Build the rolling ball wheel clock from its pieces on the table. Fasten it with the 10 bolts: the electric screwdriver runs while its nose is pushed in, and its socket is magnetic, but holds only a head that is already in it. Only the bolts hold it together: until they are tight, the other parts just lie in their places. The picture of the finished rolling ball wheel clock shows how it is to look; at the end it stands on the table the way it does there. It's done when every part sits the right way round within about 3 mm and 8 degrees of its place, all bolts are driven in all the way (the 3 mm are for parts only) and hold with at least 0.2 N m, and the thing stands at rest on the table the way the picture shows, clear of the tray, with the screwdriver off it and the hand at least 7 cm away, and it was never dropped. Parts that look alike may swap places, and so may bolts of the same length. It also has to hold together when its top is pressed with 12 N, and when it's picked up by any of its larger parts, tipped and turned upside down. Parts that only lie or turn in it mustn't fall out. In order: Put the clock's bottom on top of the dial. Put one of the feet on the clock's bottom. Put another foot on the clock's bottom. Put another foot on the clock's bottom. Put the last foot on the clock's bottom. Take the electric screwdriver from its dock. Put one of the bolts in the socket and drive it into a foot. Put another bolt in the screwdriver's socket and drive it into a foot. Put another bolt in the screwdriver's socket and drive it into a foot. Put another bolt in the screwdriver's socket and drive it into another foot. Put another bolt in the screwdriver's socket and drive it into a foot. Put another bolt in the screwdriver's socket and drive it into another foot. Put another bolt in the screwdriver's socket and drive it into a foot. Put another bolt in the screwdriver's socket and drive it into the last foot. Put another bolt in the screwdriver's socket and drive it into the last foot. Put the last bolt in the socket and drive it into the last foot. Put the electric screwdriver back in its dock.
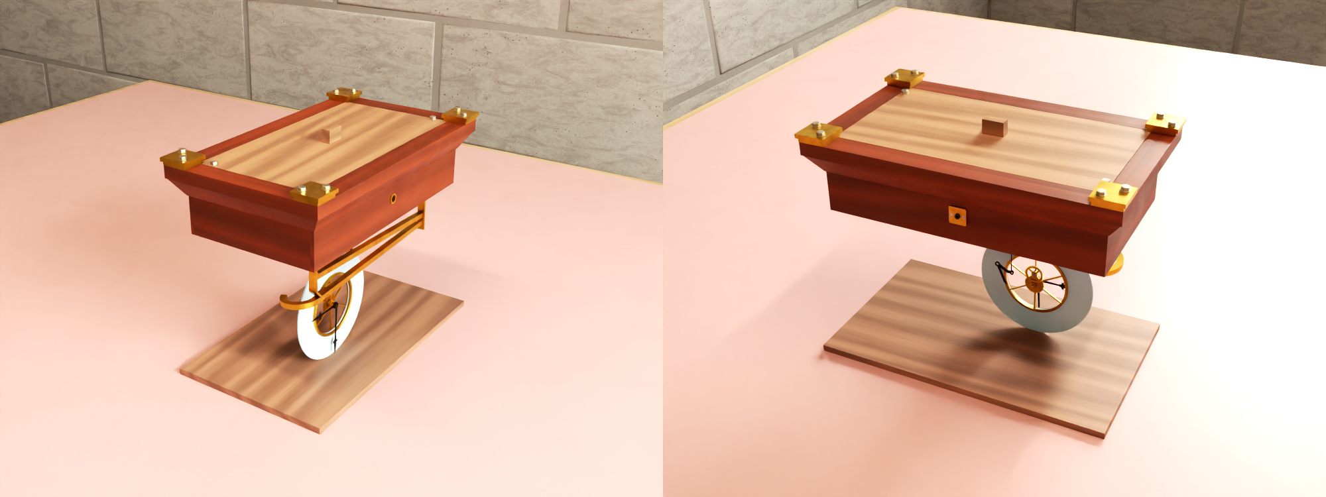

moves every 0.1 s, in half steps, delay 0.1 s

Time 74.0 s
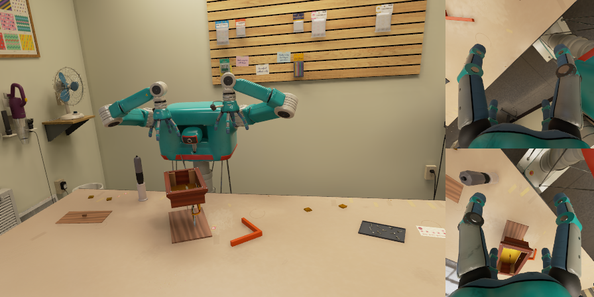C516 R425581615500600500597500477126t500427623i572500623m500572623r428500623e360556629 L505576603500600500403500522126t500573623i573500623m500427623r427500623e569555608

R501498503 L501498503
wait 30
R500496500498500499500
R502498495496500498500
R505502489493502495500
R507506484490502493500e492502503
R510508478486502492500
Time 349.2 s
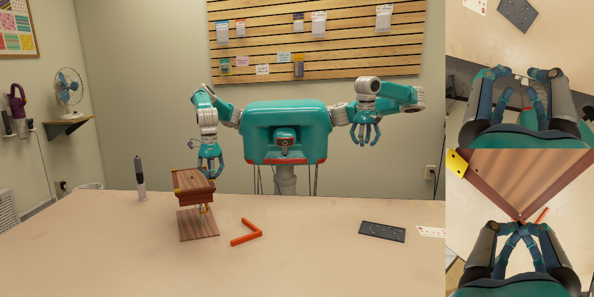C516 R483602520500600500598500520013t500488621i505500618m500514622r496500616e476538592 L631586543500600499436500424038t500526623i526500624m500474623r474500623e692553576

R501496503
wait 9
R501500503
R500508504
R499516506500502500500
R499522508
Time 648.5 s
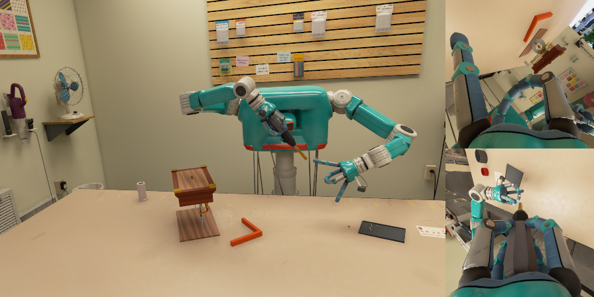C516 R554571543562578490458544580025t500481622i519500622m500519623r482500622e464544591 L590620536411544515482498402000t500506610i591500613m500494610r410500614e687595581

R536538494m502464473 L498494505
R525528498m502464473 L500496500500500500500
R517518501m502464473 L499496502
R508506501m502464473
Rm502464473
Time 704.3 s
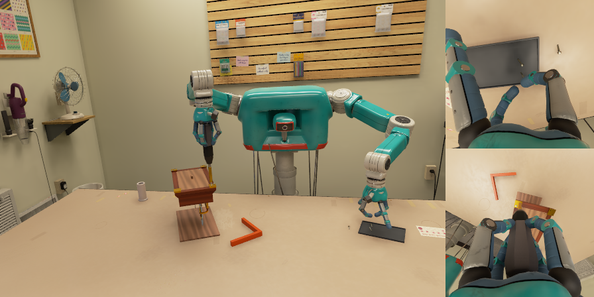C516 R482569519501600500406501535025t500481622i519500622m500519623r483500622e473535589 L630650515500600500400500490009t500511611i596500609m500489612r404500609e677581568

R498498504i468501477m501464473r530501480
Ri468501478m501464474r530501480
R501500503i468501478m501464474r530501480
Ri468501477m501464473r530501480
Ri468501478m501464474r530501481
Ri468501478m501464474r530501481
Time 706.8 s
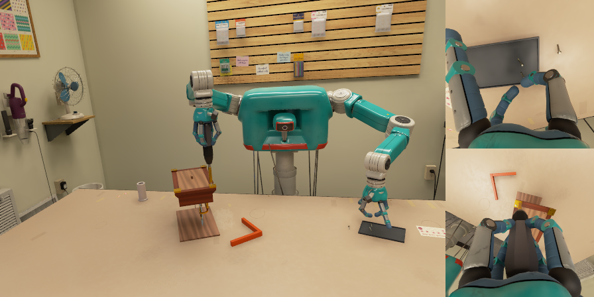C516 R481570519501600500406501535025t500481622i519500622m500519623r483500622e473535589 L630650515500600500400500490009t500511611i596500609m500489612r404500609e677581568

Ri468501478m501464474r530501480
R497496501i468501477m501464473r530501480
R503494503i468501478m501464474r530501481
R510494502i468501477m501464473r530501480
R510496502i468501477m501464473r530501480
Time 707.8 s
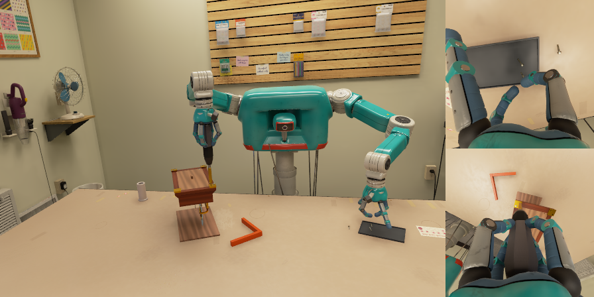C516 R482570519501600500406500535025t500481622i519500622m500519623r483500622e473535588 L630650515500600500400500490009t500511611i596500609m500489612r404500609e677581568

R500496504i468501477m501464473r530501480
Ri468501477m501464473r530501480
Ri468501478m501464474r530501480
Ri468501478m501464474r530501480
Ri468501478m501464474r530501480
Ri468501477m501464473r530501480
Ri468501477m501464473r530501480
Ri468501478m501464474r530501480
Ri468501478m502464474r530501480
Ri468501478m502464474r530501480
Ri468501477m502464473r530501480
Ri468501477m502464473r530501480
Ri468501478m502464474r530501480
Ri468501478m502464474r530501480
Ri468501478m502464474r530501480
R501496503i468501478m502464474r530501480
R501498503i468501478m502464474r530501480
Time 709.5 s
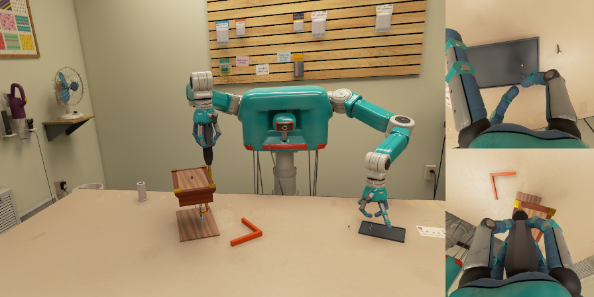C516 R482571519501600500406501535025t500481622i519500622m500519623r483500622e473535589 L630650515500600500400500490009t500511611i596500609m500489612r404500609e677581568

R501498503i468501478m502464474r530501480
R501498503i468501478m502464474r530501480
R501498503i468501478m502464474r530501480
R501498503i468501478m502464474r530501480
R501498503i468501478m502464474r530501480
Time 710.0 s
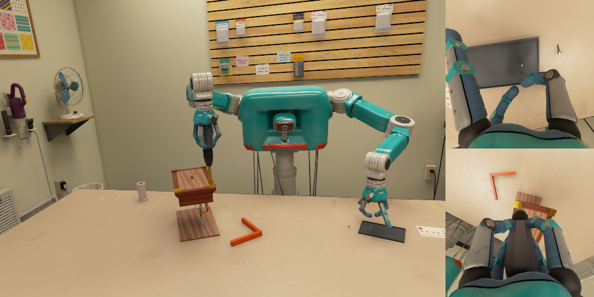C516 R482572519501600500406501535025t500481622i519500622m500519623r483500622e472536589 L630650515500600500400500490009t500511611i596500609m500489612r404500609e677581568

R501498503i468501478m502464474r530501480
R501500503i468501478m502464474r530501480
Ri468501478m502464474r530501480
Ri468501478m502464474r530501480
R501498503i468501478m502464474r530501480
Ri468501478m502464474r530501480
Ri468501478m502464474r530501480
Ri468501478m502464474r530501480
Ri468501478m502464474r530501480
Ri468501478m502464474r530501480
Ri468501478m502464474r530501480
Ri468501478m502464474r530501480
Ri468501478m502464474r530501480
Ri468501478m502464474r530501480
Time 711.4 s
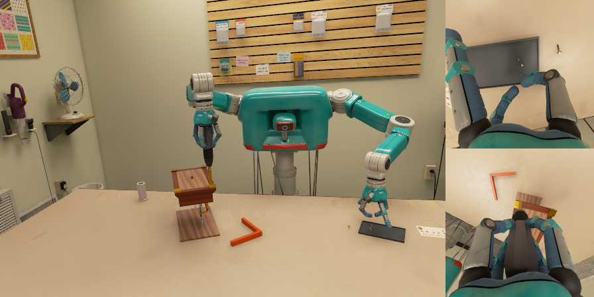C516 R482572519501600500406501535025t500481622i519500622m500519623r483500622e472536589 L630650515500600500400500490009t500511611i596500609m500489612r404500609e677581568

Ri468501478m502464474r530501480
Ri468501478m502464474r530501480
Ri468501478m502464474r530501480
Ri468501478m502464474r530501480
Ri468501478m502464474r530501480
R499500502i468501478m502464474r530501480
R499502502i468501478m502464474r530501480
R501504503i468501478m502464474r530501480
Ri468501478m502464474r530501480
Ri468501478m502464474r530501480
Ri468501478m502464474r530501480
Ri468501478m502464474r530501480
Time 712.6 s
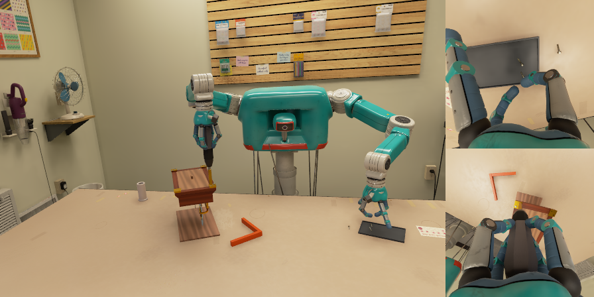C516 R482572519501600500406501535025t500481622i519500622m500519623r483500622e472536589 L630650515500600500400500490009t500511611i596500609m500489612r404500609e677581568

Ri468501478m502464474r530501480
R499502502i468501478m502464474r530501480
Ri468501478m502464474r530501480
R499504502i468501478m502464474r530501480
Ri468501478m502464474r530501480
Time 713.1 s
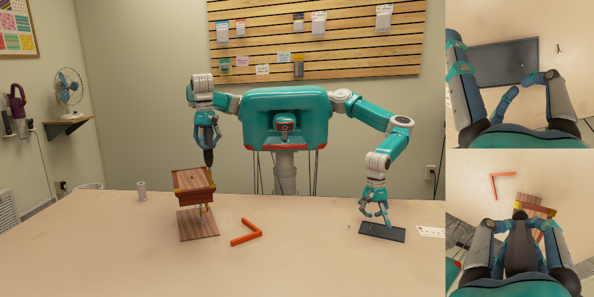C516 R482572519501600500406501535025t500481622i519500622m500519623r483500622e472536589 L630650515500600500400500490009t500511611i596500609m500489612r404500609e677581568

Ri468501478m502464474r530501480
Ri468501478m502464474r530501480
R499504502i468501478m502464474r530501480
Ri468501478m502464474r530501480
Ri468501478m502464474r530501480
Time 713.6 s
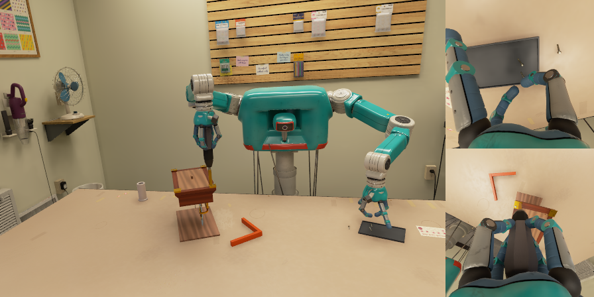C516 R482573519501600500406501535025t500481622i519500622m500519623r483500622e472536589 L630650515500600500400500490009t500511611i596500609m500489612r404500609e677581568

Ri468501478m502464474r530501480
R499504502i468501478m502464474r530501480
Ri468501478m502464474r530501480
Ri468501478m502464474r530501480
Ri468501478m502464474r530501480
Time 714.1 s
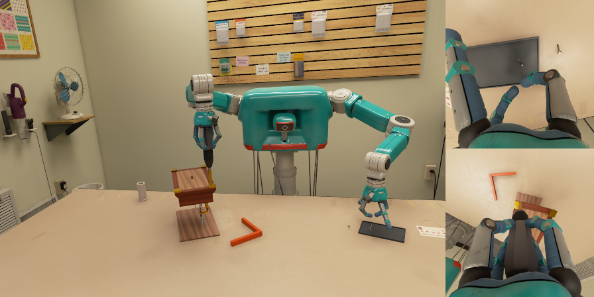C516 R482573519501600500406501535025t500481622i519500622m500519623r483500622e472536589 L630650515500600500400500490009t500511611i596500609m500489612r404500609e677581568

R499504502i468501478m502464474r530501480
Ri468501478m502464474r530501480
Ri468501478m502464474r530501480
Ri468501478m502464474r530501480
Ri468501478m502464474r530501480
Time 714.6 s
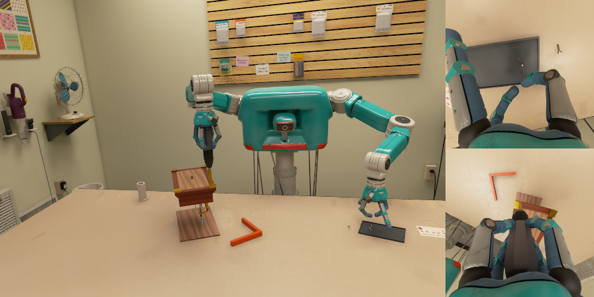C516 R482573519501600500406501535025t500481622i519500622m500519623r483500622e471537589 L630650515500600500400500490009t500511611i596500609m500489612r404500609e677581568

R499504502i468501478m502464474r530501480
Ri468501478m502464474r530501480
Ri468501478m502464474r530501480
Ri468501478m502464474r530501480 L500498500
Ri468501478m502464474r530501480 L497506497498502499500
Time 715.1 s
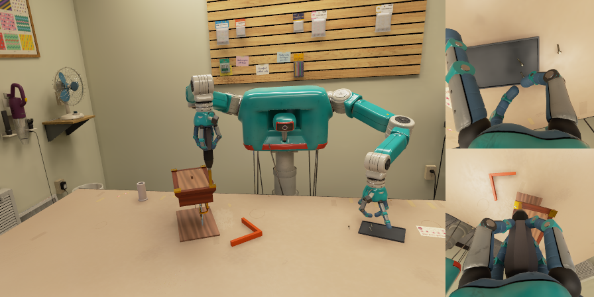C516 R482573519501600500406501535025t500481622i519500622m500519623r483500622e471537589 L630650515500600500400500490009t500511611i596500609m500489612r404500609e677581568

R499504502i468501478m502464474r530501480 L492514492498504499500
Ri468501478m502464474r530501480 L487522485500506500500
Ri468501478m502464474r530501480 L484528482500506500500
Ri468501478m502464474r530501480 L486528487500504500500
Ri468501478m502464474r530501480 L492524492500502500500
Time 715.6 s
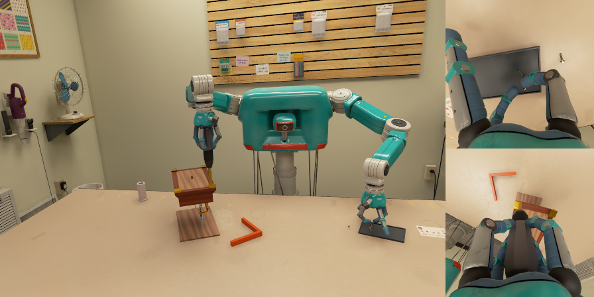C516 R482573519501600500406501535025t500481622i519500622m500519623r483500622e471537589 L627657512500600500400500494009t500511611i596500609m500489612r404500609e670585566

Ri468501478m502464474r530501480 L496520498
Ri468501478m502464474r530501480 L497516501
R499504502i468501478m502464474r530501480 L497512501
Ri468501478m502464474r530501480 L500508500
R499504502i468501478m502464474r530501480
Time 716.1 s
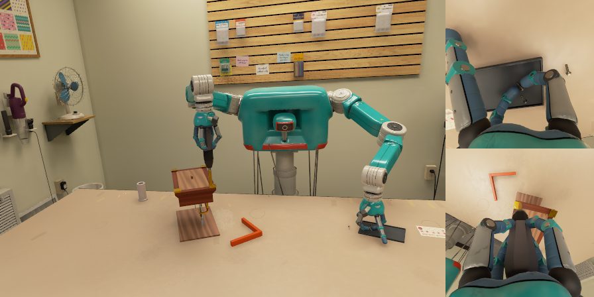C516 R482573519501600500406501535025t500481622i519500622m500519623r483500622e471537589 L627662511500600500400500495009t500511611i596500609m500489611r404500609e668587566

R500506500i468501478m502464474r530501480
Ri468501478m502464474r530501480
Ri468501478m502464474r530501480 Lt500496501m500504501
Ri468501478m502464474r530501480
Ri468501478m502464474r530501480 Lt500496501m500504501
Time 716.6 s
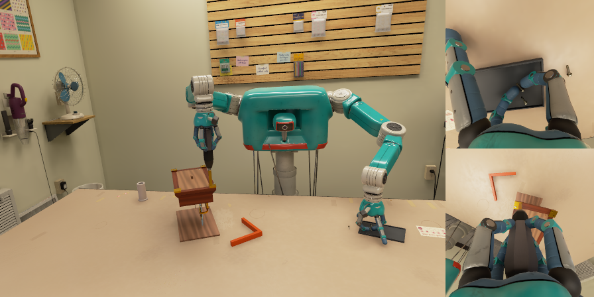C516 R482574519501600500406501535025t500481622i519500622m500519623r483500622e471537589 L627662511500600500400500495005t500509611i596500609m500491611r404500609e668587566

Ri468501478m502464474r530501480 Lt500496501m500504501
R499504502i468501478m502464474r530501480
Ri468501478m502464474r530501480 L501502503t500499499m500503498r501500501
Ri468501478m502464474r530501480 Lt500498497i497500502m500505495r504500504
R500506500i468501478m502464474r530501480 Li496500504r505500504
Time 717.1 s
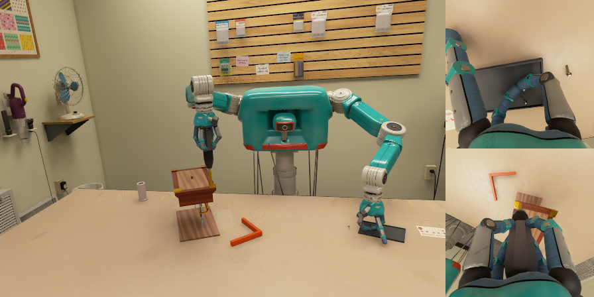C516 R482574519501600500406501535025t500481622i519500622m500519623r483500622e471537589 L627662511500600500400500495000t500506611i596500609m500494611r404500609e668587566

Ri468501478m502464474r530501480 Lt500496498i495500504m500506497r505500504
R499504502i468501478m502464474r530501480 Li495500504r504500503
Ri468501478m502464474r530501480 Li495500504r505500503
Ri468501478m502464474r530501480 L501500503i495500503r505500504
Ri468501478m502464474r530501480 L501496503i496500503r506500504
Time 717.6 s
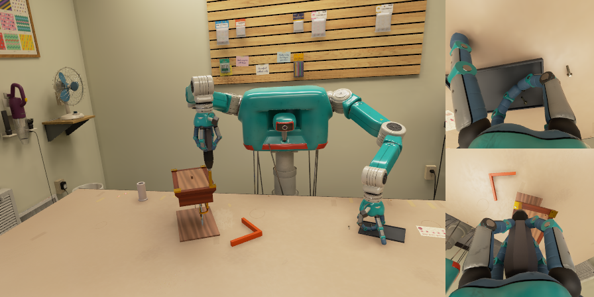C516 R482574519501600500406501534025t500480622i519500622m500519623r483500622e471537589 L627662511500600500400500495000t500505610i590500614m500494611r411500614e668587566

Ri468501478m502464474r530501480 L501492503i496500503r506500504
Ri468501478m502464474r530501480 L501486503t500498499i495500503m500503498r503500502
Ri468501478m502464474r530501480 L501480503i498500501
Ri468501478m502464474r530501480 L499478502i501500499r499500499
Ri468501478m502464474r530501480 L499480502r498500499
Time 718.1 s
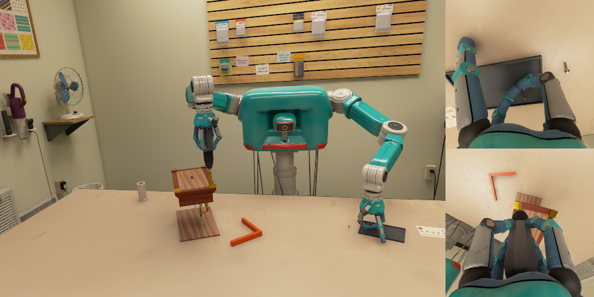C516 R482574519501600500406501535025t500480622i519500622m500519623r483500622e471537589 L627659511500600500400500495000t500505611i585500617m500494611r415500617e670586566

Ri468501478m502464474r530501480 L501486503r498500498
Ri468501478m502464474r530501480
Ri468501478m502464474r530501480 L500496500i501500499r499500499
Ri468501478m502464474r530501480
Ri468501478m502464474r530501480
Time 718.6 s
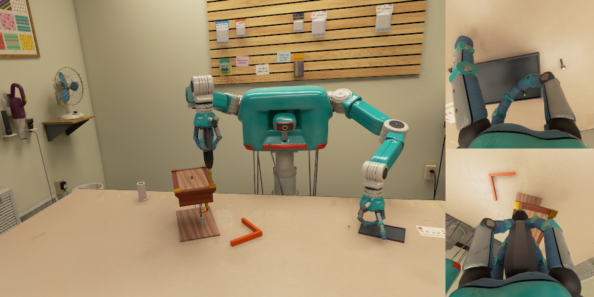C516 R482574519501600500406501535025t500480622i519500622m500519623r483500622e471537589 L627658511500600500400500495000t500505611i587500615m500494611r413500615e670585566

Ri468501478m502464474r530501480
Ri468501478m502464474r530501480
Ri468501478m503464474r530501480
Ri468501478m503464474r530501480
Ri468501478m503464474r530501480
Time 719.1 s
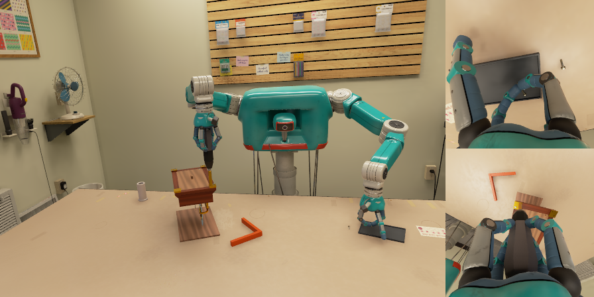C516 R482574519501600500406501535025t500480622i519500622m500519623r483500622e471537589 L627658511500600500400500495000t500505611i587500615m500494611r412500615e670585566

Ri468501478m503464474r530501480
Ri468501478m503464474r530501480
Ri468501477m503464474r530501480
Ri468501477m503464474r530501480
Ri468501477m503464474r530501480
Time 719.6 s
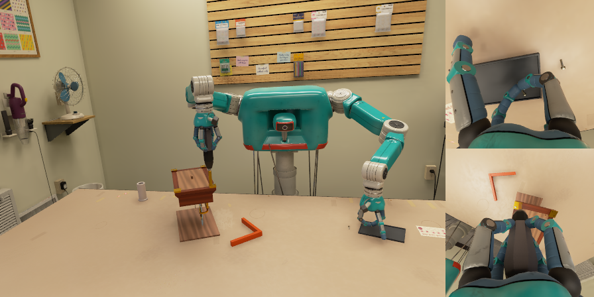C516 R482574519501600500406501535025t500480622i519500622m500519623r483500622e471537589 L627658511500600500400500495000t500505611i587500615m500494611r412500615e670585566

Ri468501477m503464474r530501480
Ri468501477m503464474r530501480
Ri468501477m503464474r530501480
Ri468501477m503464474r530501480
Ri468501477m503464474r530501480
Ri468501477m503464474r530501480
Ri468501477m503464474r530501480
Ri468501477m503464474r530501480
Ri468501477m503464474r530501480
Ri468501477m503464474r530501480
Ri468501477m503464474r530501480
Ri468501477m503464474r530501480
Ri468501477m503464474r530501480
Ri468501477m503464474r530501480
Ri468501477m503464474r530501480
Ri468501477m503464474r530501480
Ri468501477m503464474r530501480
Ri468501477m503464474r530501480
Ri468501477m503465474r530501480
Ri468501477m503465474r530501480
Ri468501477m503465474r530501480
Rm503465475r530501480
Rm503465475r530501480
Rm503465475r530501480
Rm503465475r530501480
Rm503465475r530501480
R499502502m503465475r530501480 L499492502
R499496502i468501477m503465475r530501480 L497486501
R498488504i468501477m503465474r530501480 L495476502501498503500
R500478504i468501477m503465474r530501480 L490464507503490508500
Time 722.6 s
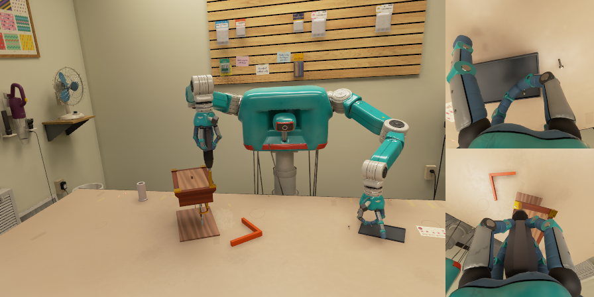C516 R482573519501600500406500535025t500480622i519500622m500519623r483500622e471537589 L626655511499600501400499494000t500505611i587500615m500494611r412500615e671584566

R502464505i468501477m503465474r530501480 L485458515504480515500
R510450507499502497500t501524485m503465474r530501480 L476454524509472524500
R524456511499506493500t501524485m503465475r530501480 L468456532513464530500
R541466516499512488500t501524485m503465475r530501480 L461458533518456534500
R559478524498516484500t501524485m503465474 L459462532521454536500e527520523
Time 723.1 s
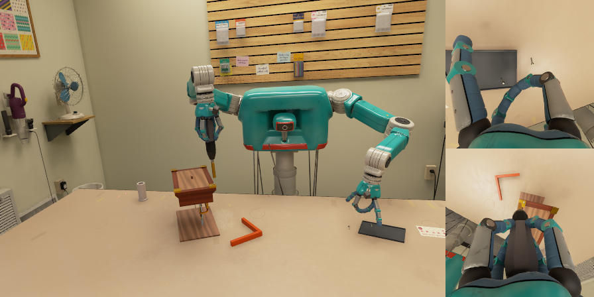C516 R487564521506600500408505539025t500481622i519500622m500519623r483500622e472533589 L618644518475597506409479464000t500505611i588500615m500494611r412500615e678583569

R581488534497520477500t501524485m503465474 L460460531523454536500
R595494538499524473500t501524485m503465474 L460460531528456536500
R597496538500526471500t501524485m503465474e469510515 L461460533530458535500
R597496538500526471500t501524485m503465474 L459460534535458535500
R593494541502524470500t501524485m503465474 L456458535537462534500
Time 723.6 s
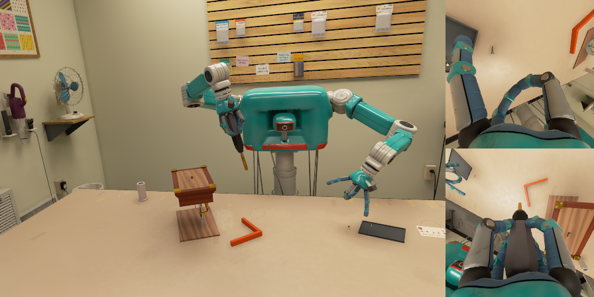C516 R512564530529596495423526558025t500481622i519500622m500519623r483500622e464536593 L605633526440579512443469424000t500505611i588500615m500494611r412500615e684589575

R591492540505524469500t501524485m503465474 L454458534539466535500
R590494538505524469500t501524485m503465474 L456460535542468534500
R591496536504522471500t501524485m503465474 L459462534544470530500
R592496534506520472500t501524485m503465474 L461466529538476528500
R588502528508518473500t501524485m503465474 L469472521532482523500
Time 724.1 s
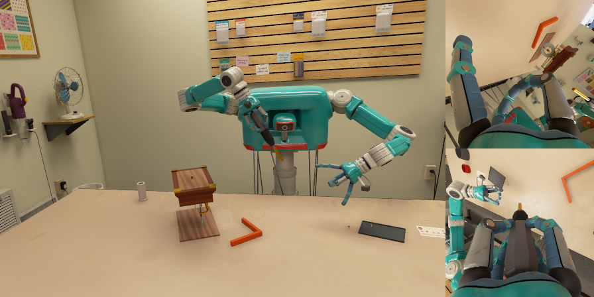C516 R538563540552585491447541574025t500481622i519500622m500519623r483500622e461540594 L592622535415551516476490403000t500505611i588500615m500494611r412500615e685596581

R576516521505514478500m503465475 L481480518522488514500
R565528511504510486500t501524485m503465474 L491488511511494509500
R557542504501506492500t501524485m503465474 L495492507505498504500
R548546499t501524485m503465474 L498496504
R538542499i467500477m503465475
